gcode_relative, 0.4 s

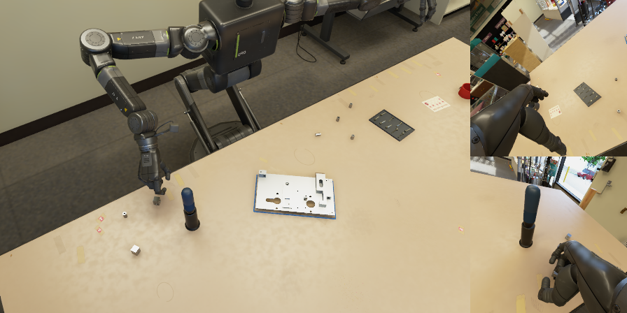R 410 -534 64, 20 24 -95, 76 -65 -1, 17, tips 17 24 107, 17 70 108, 7 43 74, -10 40 66, -21 39 60. L 414 468 368, 0 0 -100, -100 0 0, 96, tips 15 12 123, 21 -106 124, 4 -106 125, -13 -107 122, -28 -104 102. Base. Camera 1122 -729 1057, -54 35 -77, 54 84 0

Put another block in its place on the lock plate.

T1 G91 G1 X-1.2 Y-38.3 Z-31.6 A4.9 B-4.8 C-2.8 S17.2
T2 G91 G1 X0.0 Y-0.3 Z0.1 A0.1 B-0.1 C0.0 S96.0
